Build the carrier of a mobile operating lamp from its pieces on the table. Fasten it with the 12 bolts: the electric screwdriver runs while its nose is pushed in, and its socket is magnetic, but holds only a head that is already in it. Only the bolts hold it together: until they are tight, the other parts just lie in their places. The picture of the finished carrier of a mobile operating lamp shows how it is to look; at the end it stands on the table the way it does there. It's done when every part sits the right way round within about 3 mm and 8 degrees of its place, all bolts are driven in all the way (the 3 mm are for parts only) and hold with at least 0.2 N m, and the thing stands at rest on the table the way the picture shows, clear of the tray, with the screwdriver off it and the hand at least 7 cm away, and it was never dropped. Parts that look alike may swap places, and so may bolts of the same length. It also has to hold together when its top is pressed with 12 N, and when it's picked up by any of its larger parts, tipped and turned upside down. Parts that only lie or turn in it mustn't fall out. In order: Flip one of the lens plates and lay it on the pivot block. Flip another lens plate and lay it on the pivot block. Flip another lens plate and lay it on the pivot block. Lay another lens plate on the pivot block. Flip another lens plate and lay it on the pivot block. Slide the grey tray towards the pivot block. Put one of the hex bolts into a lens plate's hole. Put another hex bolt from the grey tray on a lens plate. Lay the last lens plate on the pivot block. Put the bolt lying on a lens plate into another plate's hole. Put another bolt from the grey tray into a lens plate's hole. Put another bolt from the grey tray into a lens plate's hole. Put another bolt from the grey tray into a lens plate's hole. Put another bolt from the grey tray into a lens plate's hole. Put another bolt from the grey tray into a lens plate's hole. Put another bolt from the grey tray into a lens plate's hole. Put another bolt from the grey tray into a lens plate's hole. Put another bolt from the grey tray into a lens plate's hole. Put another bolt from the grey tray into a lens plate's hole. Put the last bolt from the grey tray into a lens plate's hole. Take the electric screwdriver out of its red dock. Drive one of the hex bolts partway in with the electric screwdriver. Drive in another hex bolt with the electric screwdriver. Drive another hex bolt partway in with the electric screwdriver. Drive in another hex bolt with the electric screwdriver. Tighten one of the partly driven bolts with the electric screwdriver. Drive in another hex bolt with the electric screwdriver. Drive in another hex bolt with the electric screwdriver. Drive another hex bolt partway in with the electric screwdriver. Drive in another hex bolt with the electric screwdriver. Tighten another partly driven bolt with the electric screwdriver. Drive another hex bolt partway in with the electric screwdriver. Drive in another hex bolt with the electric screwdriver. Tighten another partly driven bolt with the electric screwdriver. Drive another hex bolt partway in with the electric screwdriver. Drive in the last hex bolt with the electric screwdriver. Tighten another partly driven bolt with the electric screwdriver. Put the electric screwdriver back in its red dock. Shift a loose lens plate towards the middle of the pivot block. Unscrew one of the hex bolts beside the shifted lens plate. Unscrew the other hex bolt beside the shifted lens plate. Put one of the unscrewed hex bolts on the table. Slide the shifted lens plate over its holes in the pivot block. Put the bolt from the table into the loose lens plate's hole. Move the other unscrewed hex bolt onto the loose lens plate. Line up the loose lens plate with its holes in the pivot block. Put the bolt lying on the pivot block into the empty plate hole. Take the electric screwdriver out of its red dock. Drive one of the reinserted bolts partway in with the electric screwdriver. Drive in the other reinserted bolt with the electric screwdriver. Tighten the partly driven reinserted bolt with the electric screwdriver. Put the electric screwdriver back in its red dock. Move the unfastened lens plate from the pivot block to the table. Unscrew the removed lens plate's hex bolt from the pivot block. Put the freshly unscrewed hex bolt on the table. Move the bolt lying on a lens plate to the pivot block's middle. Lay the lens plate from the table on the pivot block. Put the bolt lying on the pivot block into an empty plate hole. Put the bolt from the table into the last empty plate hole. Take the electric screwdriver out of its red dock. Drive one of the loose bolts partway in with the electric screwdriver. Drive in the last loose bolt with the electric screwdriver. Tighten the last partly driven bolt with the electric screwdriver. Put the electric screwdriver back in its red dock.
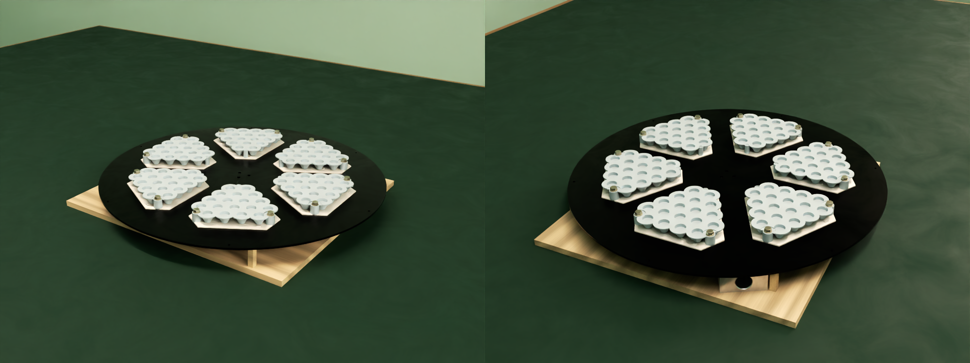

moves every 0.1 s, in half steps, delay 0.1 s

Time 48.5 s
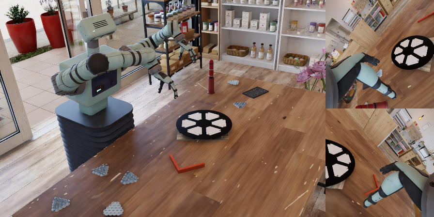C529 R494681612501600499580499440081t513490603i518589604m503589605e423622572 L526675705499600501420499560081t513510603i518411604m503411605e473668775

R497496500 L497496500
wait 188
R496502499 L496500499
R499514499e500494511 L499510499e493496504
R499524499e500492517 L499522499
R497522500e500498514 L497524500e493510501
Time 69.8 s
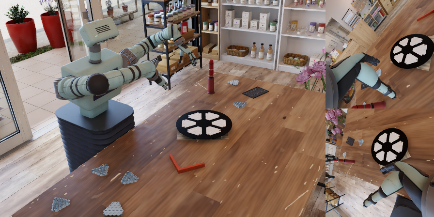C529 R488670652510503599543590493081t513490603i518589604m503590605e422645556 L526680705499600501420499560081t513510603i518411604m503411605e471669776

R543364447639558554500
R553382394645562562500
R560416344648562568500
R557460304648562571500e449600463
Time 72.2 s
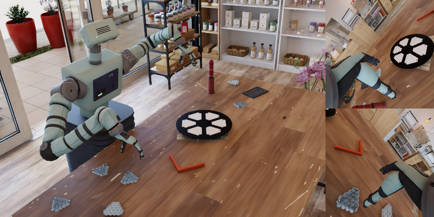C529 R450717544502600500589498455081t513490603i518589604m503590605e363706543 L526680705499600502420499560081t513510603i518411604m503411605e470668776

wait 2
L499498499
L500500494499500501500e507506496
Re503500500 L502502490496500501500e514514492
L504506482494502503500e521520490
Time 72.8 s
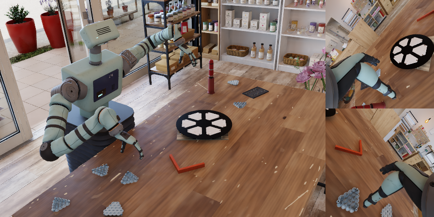C529 R450717544502600500589498455081t513490603i518589604m503590605e364707542 L526681704499600500420499560081t513510603i518411604m503411605e472670775

L504508476493502504500e526516486
L506512469491502506500e531524481
Re504504499 L508510459490504507500e540526475
L512508449490506507500e546528469
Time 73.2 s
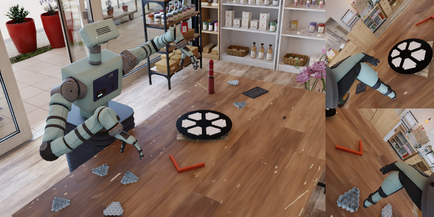C529 R450717545502600500589498455081t513490603i518589604m503590605e364707542 L528684696494600494421499562081t513510603i518411604m503411605e479675771

Re500496506 L509504444491506506500e547520465
L505508439491506506500e551524458
L502498434493508504500e553510454
L502500428496510504500e556510445
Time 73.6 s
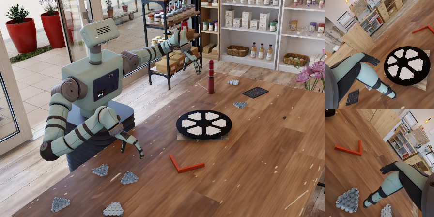C529 R450717545502600500589498455081t513490603i518589604m503590605e364707542 L530685683489599490425498566081t513510603i518411604m503410605e490678763

L501490424499510501500e556500443
L497488425500510500500e552492441
L497486428501508499500e549488441
R497494500500500500500 L496478433503506494500
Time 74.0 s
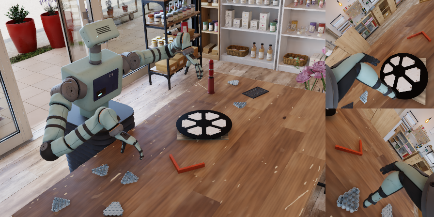C529 R450717544502600499589498455081t513490603i518589604m503590605e363706543 L531683666487599492430497571081t513510603i518411604m503410605e501675750

L494478439503506494500
L492474446504506493500e532472449
R499498501 L493474453506504492500e526466455
L495474460504502490500e520464461
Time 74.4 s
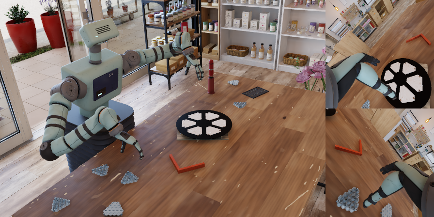C529 R450717544502600500589498455081t513490603i518589604m503590605e363706543 L530678653492600497432497573081t513510603i518411604m503410605e508668739

L498476469503500492500e514468469
L497476477503500492500e510472473
L497478483503498494500e507476479
L496482487501498496500
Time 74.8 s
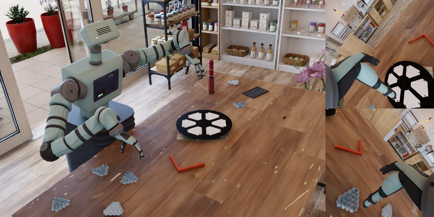C529 R450717544502600500589498455081t513490603i518589604m503590605e364707543 L530673648498600501432498573081t513510603i518411604m503410605e511660734

L496490493501500496500e503488489
L499494496
hold
hold
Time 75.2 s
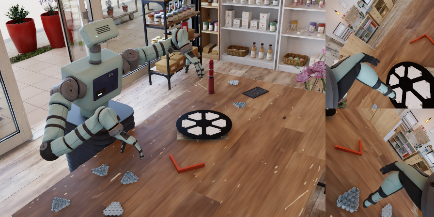C529 R450717544502600500589498455081t513490603i518589604m503590605e363706543 L530672646500600502432499573081t513510603i518411604m503410605e511658732

R499496501
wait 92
Lm500502500
Li498500500m500517498
Li496500500m500540486
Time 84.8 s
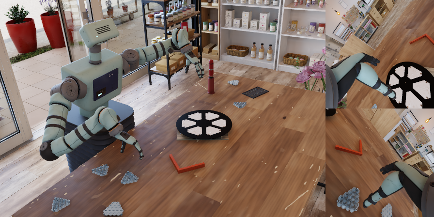C529 R450717544502600500589498455081t513490603i518589604m503590605e363706543 L530672646500600501432499573081t513510603i518411604m503412605e511659732

Li496500500m501548466
Li497500500m502535461
Lm502515471
Lm501503487
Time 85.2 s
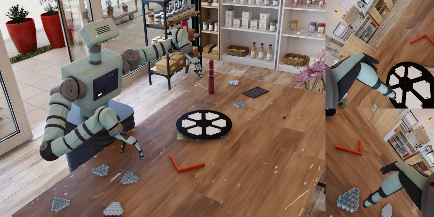C529 R450717544502600500589498455081t513490603i518589604m503590605e363706543 L530672646500600501432499573061t513510603i514411604m505462570e511659732

hold
Lm500500498
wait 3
L496498501t500497501i500503501
R499498501500494500500 L490502493497504500500t500491501i500508501
